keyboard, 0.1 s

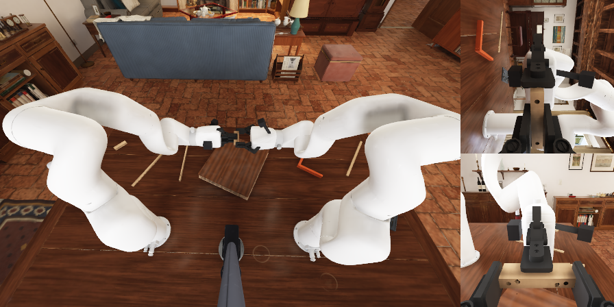R 42 554 486, -100 0 3, 3 0 100, 70. L 6 555 487, 100 0 -3, 0 -100 -1, 11. Camera 799, 0 81 59, 100 0 0

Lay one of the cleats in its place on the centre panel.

R> z17 L> x11
